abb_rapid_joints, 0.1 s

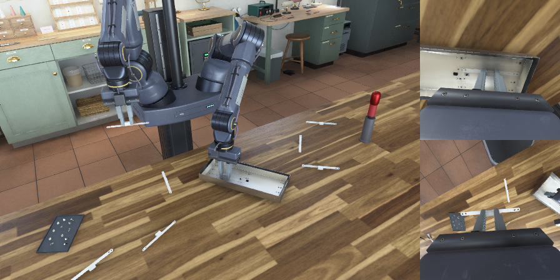R joints -55 18 -83 116 0 52 -7, 345 -341 271, 0 0 -100, 34 94 0, 17. L joints -19 76 10 75 -42 45 0, 496 -58 26, 0 0 -100, -83 -55 0, 17. Torso joints 563. Base. Camera 1277 -507 742, -76 38 -53, 48 87 -6
T_ROB_R: MoveAbsJ [-54.7,18.3,-82.8,116.2,0.3,52.2,-6.6], vmax, fine, tool0;
T_ROB_R: g_MoveTo 17.5;
T_ROB_L: MoveAbsJ [-19.2,76.0,10.0,75.1,-41.6,45.4,-0.1], vmax, fine, tool0;
T_ROB_L: g_MoveTo 17.4;
Set_torso [563.4];
Set_base [0.0,0.0,0.0];

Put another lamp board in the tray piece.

T_ROB_R: MoveAbsJ [-54.8,18.3,-82.9,116.2,0.3,52.2,-6.5], vmax, fine, tool0;
T_ROB_R: g_MoveTo 13.7;
T_ROB_L: MoveAbsJ [-19.4,75.8,10.1,75.3,-41.6,45.5,0.0], vmax, fine, tool0;
T_ROB_L: g_MoveTo 13.6;
